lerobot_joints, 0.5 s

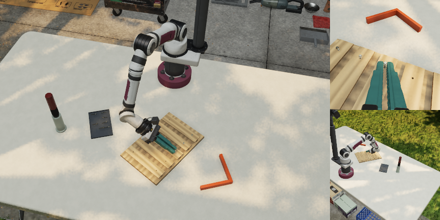R joints 14 60 90 46 73 15, 454 90 41, 12 80 -58, 99 -17 -3, 6. Camera 1216 227 1241, -62 -14 -77, -23 97 1
{"j1.pos": 13.9, "j2.pos": 60.4, "j3.pos": 90.4, "j4.pos": 45.9, "j5.pos": 73.1, "j6.pos": 15.4, "grip.pos": 8}

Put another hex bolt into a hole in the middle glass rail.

{"j1.pos": 13.9, "j2.pos": 60.5, "j3.pos": 90.3, "j4.pos": 45.9, "j5.pos": 73.1, "j6.pos": 15.4, "grip.pos": 27}
